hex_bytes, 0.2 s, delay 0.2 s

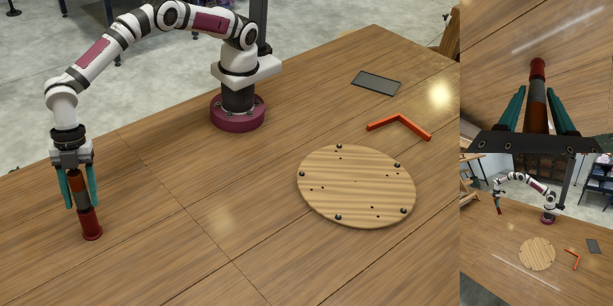R -322 749 675, 4 95 -31, 99 0 13, 44. Camera 867, 0 67 75, 100 -1 0

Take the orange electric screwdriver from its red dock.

80080080080080080072F
